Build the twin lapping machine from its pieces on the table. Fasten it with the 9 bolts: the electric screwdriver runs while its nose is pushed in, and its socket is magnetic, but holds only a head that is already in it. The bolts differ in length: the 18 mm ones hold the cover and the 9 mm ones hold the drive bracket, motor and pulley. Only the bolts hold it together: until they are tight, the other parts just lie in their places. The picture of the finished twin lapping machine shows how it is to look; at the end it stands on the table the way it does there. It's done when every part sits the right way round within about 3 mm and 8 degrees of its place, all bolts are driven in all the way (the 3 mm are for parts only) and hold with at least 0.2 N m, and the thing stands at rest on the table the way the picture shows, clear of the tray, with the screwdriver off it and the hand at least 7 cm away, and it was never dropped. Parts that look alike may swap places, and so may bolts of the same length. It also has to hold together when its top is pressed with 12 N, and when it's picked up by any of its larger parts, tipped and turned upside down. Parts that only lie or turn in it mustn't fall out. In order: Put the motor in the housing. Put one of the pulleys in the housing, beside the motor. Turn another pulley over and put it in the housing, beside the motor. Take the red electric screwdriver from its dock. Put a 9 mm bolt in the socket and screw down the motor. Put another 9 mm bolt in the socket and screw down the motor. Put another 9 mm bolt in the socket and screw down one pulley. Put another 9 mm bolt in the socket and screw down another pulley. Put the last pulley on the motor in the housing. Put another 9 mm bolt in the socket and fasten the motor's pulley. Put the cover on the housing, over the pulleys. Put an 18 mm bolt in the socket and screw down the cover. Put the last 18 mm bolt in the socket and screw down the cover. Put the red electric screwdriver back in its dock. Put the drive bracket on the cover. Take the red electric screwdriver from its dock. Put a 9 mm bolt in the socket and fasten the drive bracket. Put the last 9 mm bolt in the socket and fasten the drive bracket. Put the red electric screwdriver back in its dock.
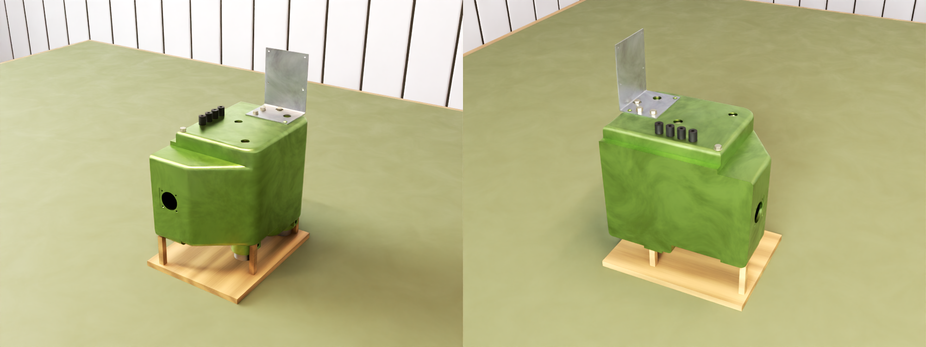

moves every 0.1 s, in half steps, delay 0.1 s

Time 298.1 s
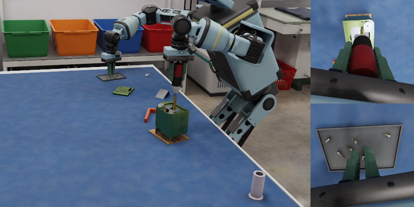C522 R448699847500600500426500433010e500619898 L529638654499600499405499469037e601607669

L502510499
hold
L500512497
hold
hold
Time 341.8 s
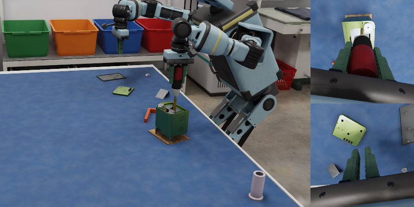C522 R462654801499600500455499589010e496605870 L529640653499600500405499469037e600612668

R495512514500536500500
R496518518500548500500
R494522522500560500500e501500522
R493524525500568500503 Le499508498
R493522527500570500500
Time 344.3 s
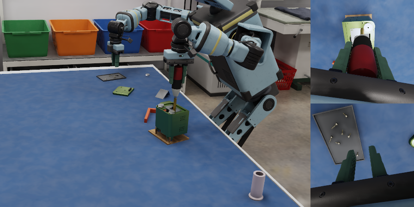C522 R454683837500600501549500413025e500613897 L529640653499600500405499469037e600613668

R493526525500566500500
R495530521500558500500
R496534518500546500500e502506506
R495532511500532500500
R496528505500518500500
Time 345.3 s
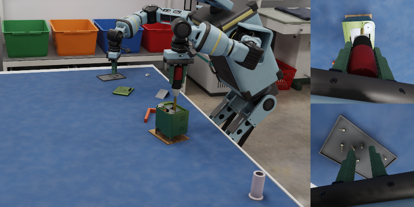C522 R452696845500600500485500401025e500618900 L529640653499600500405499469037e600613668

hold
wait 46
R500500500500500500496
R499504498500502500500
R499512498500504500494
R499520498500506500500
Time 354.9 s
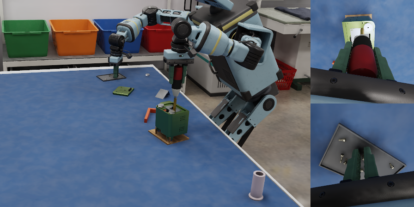C522 R455702845499600501479501402008e501621901 L529640653499600500405499469037e600613668

R500506500
R499500498
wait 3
R500500500
hold
R500500500500500500497
hold
R499500498500500500497
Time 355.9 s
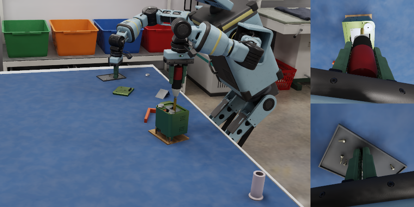C522 R455703846499600501479500402002e501621901 L529640653499600500405499469037e600613668

hold
hold
hold
R499502498500500500504
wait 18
Le497514500
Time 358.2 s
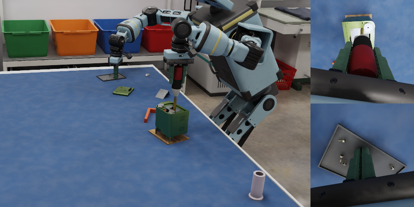C522 R455703845499600500479500402002e501621901 L529640653499600500405499469037e600613668

hold
hold
hold
hold
hold
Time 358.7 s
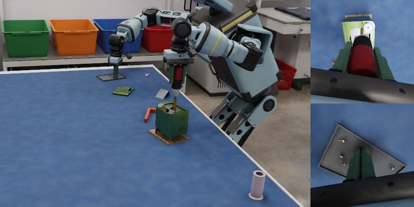C522 R455703845499600500479500402002e501622901 L529640653499600500405499469037e599614668

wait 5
R500498500 L499504498
R500492500 L500490500
R500482497500498500500 L501478502500500500500
R504472492497496500500 L501470504501502502500e500482503
R510466480494488499500 L497462517504508502500e498472504
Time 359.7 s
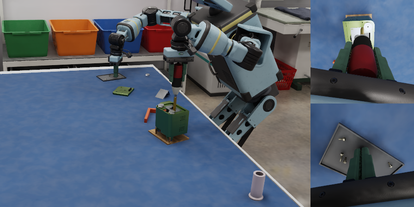C522 R455700845499600500480500402002e501621902 L529638653499600500405499469037e599613668

R519464464490478497500 L490464537507516503500e496468505
R528464443486466498500 L480472558511526505500e497470507
R535468425482456498500 L477478581515534507500
R540468415479448498500 L476478594517540510500
R541468409476446500500 L473482599519544513500
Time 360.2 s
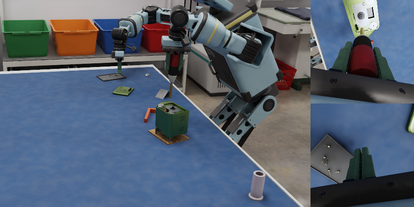C522 R462690830503599488510488401002e501619901 L525630669495599510400496491037e597607670

R542474408474446502500 L469488601521546515500e484498504
R542472408474448504500 L468486602520546518500
R542472411473448507500 L469482604518544519500
R541472414471448511500 L470484605518544522500
R541474414471450514500 L470486603516542523500e476504508
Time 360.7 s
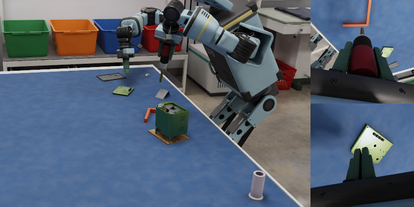C522 R473682805510594468558468425002e498620893 L517626697489594531407479532037e592607671

R543474412471450514500e491510467 L470490598515540524500
R545470408470452517500 L472492584514534522500
R543466410470454519500 L478498565512526516500
R543468412470454519500 L484504546508518511500
R541470414468454521500 L490508527
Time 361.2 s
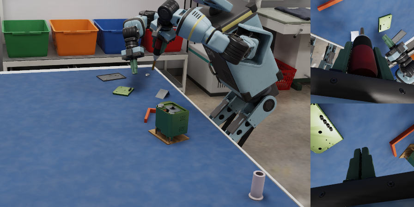C522 R485674780516584449589465470002e496624884 L510625719485587546427459555037e585609673

R541468414466456525500 L497504512502502503500
R543466412467458526500 Le504496499
R544466411467462526500e499512447 L500498500
R544470414470466527500 L500498500500500500500
R537476424475474523500
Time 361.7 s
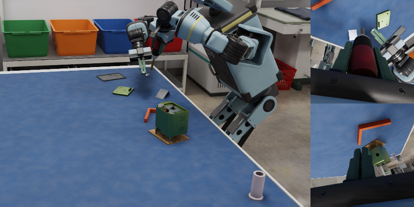C522 R496665755521571432598487517002e495629870 L509626722484586548429456556037e584609674

R528488440482482516500 L500500500
R518492457487488509500
R510498473
R503502488
R502502496500500500500
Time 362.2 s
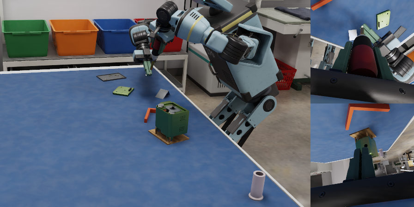C522 R502663742523564427595500531002e496632859 L509626722484586548429456556037e584609674

R500500500
hold
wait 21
R502494499
R503488498
R502484496
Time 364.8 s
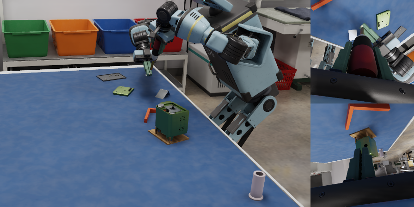C522 R502663742523564427595500531002e496632858 L509626722484586548429456556037e584609674

R501484494
R501488494
R502490496
R502490496
R500492497
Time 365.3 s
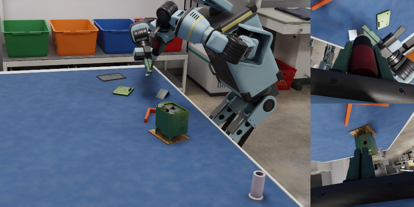C522 R503659740523564427595500531002e496630857 L509626722484586548429456556037e584609674

R500494497
R502494496
R502494496
R501492494
R501488494
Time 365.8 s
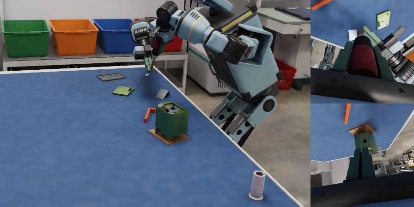C522 R503657739523565427595500531002e496629856 L509626722484587548429456556037e584609674

R503486493498500501500
R504486492
R504486492
hold
hold
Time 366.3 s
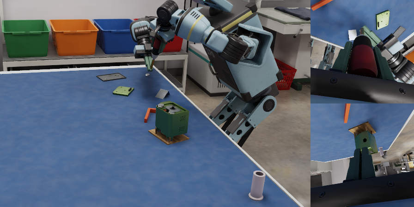C522 R503656738523565428595500530002e496627854 L509625722484586548429456556037e585609674

R502496499
R500500503
R500500503
hold
hold
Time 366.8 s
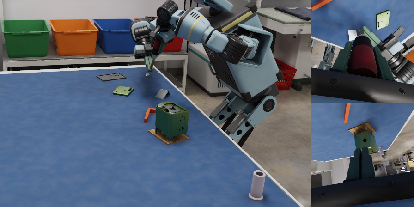C522 R503656739523565427595501531001e496628855 L509626722484586548429456556037e584609674

hold
hold
hold
hold
hold
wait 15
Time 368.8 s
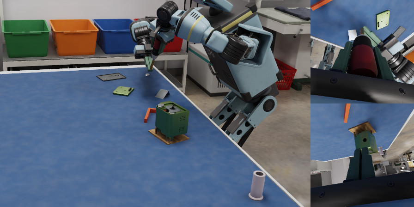C522 R503656739523565427595501531001e496628855 L509626722484586548429456555037e585609674

hold
hold
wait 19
R500500500500500500514
R500500500500500500513
L500500500
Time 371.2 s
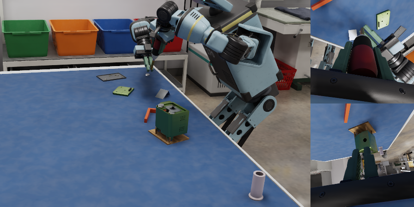C522 R503656738523565427595501531014e496628855 L509626722484586548429456556037e585609674

hold
L500494497
R497498507 L501484494
R495494514 L503478488498500501500
R490490524503500500500 L507480473496500501500
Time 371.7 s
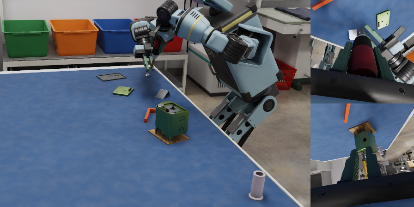C522 R503656739523565427595501531014e496628856 L509625721484586548429456556037e584609674

R486490535 L513484453493500497500
R479496550507500503500 L520488432489500495500
R470506564512502503500 L524494416484500494500
R461516575517502503500e497484551 L525498405481500494500
R452524584520502503500 L525500398481500494500
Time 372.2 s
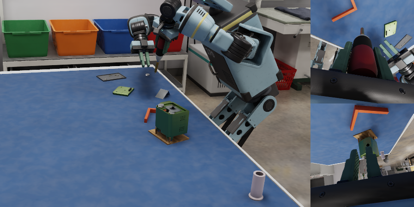C522 R496655753521570432596500530014e495626865 L514622704487592538428465560037e587607673

R450526588521502505500 L524502396478500494500
R451532589522502504504 L524504396478500494500e514486499
R454532590522502504500e503492549 L524500399478500494500e518474502
R454534590522502504500 L526498400478500494500
R453532588521504505500 L525498401478500494500e508484501
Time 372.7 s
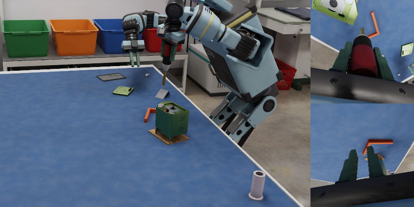C522 R483663777517583447596498527018e495624879 L520623675493598519427482565037e592604672

R453538588521504505500 L521506403480500492500
R453532588522502506500 L518508413481500494500
R453532588522502506503 L516514429484500494500
R453530588521504505500 L511518450488500497500
R454532590521504505500e508492529 L507520468492500499500
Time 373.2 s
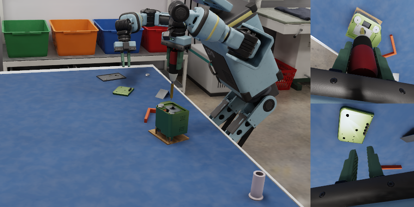C522 R470672802511593464597498524018e497622891 L526625652499600503426497567037e593602672

R454532590522504506500 L502516486
R451530589522504506500 L500512497
R451534592521504505500
R449534593521504505505 L500498500
R449532591522504506500
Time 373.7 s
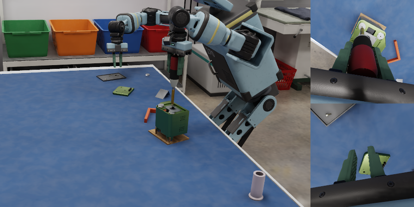C522 R457681828505598483598498519026e500622898 L526629649499600500426499567037e594603671

R452532584520502508500
R459534574517502507500
R467536561515502504500
R475534540510502503500e499504498
R485530523507502503500
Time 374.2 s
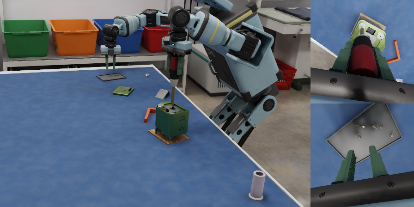C522 R446690847501600498598499517026e501624901 L526629649499600500426499567037e594603671

R493522510
R498514501
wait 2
R501500502
hold
R500500500
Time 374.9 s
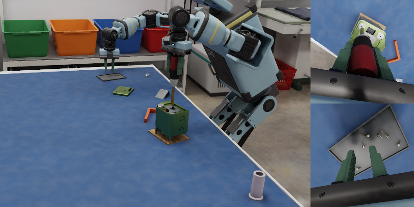C522 R444695850500600501599500516026e500626900 L526629649499600500426499567037e594604671

hold
hold
hold
hold
hold
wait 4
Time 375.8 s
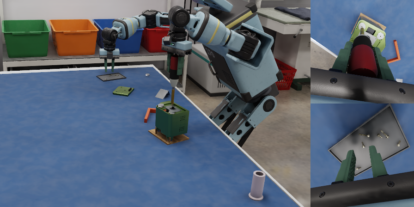C522 R444695850500600501599500516026e500626900 L526629649499600500426499567037e594604671

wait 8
L500500500
L500506500
L503510500
L503510500
L501508502
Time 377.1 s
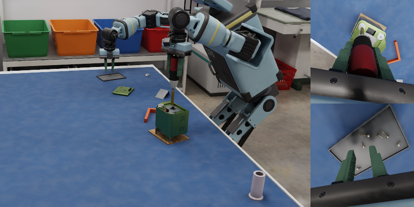C522 R444695850500600501599500516026e500626900 L526631649499600500426499567037e595604671

L500506500
L500504500
L500504500
L501502502
L501500502
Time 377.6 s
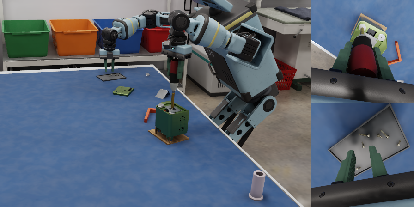C522 R444695850500600501599500516026e500626900 L526633649499600500426499567037e595606671

L500500500
hold
hold
hold
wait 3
L500502503
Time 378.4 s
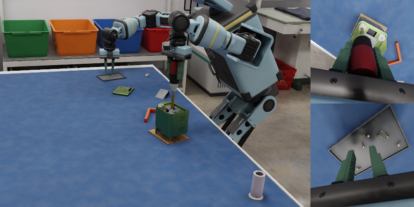C522 R444695850500600501599500516026e500626900 L526634649499600500426499567037e596606670

L500508503
L501512502
L502510499
L502512499
hold
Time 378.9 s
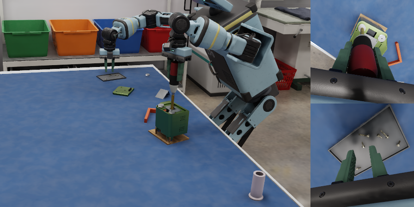C522 R444695850500600501599500516026e500626900 L526635649498600500426499567037e596607670

L500510500500500497500
hold
L500510497
L500512497
hold
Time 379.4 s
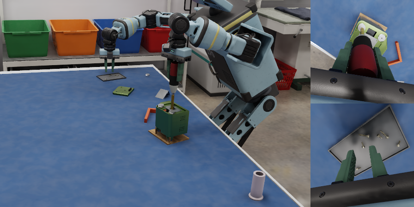C522 R444695850500600501599500516026e500626900 L526636650499600500426499567037e596607670

hold
hold
hold
hold
hold
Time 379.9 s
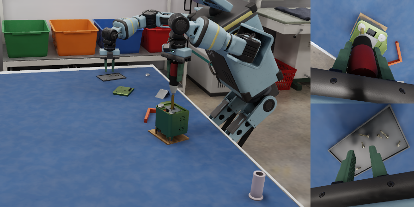C522 R444695850500600501599500516026e500626900 L526636650499600500426499567037e596607670

L501512494
hold
L500512493
L500512493
hold
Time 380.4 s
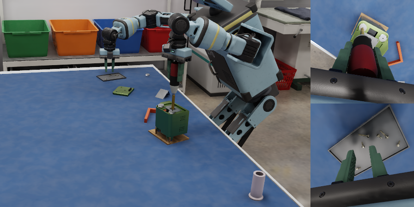C522 R444695850500600501599500516026e500626900 L527636649500600500426500567037e596607670

hold
hold
hold
hold
hold
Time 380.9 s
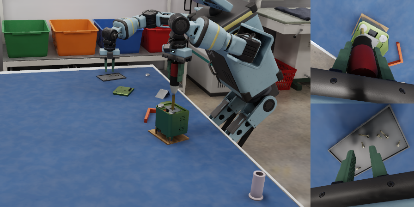C522 R444695850500600501599500516026e500626900 L527636649499600500426500567037e596607670

Le496522498
hold
L500508497
L500508500
hold
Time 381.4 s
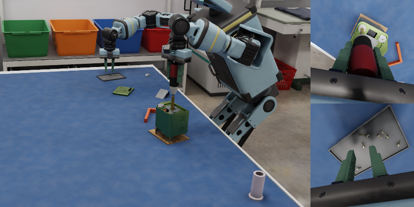C522 R444695850500600501599500516026e500626901 L526637649499600500426499567037e596610670

L500510500
hold
hold
hold
hold
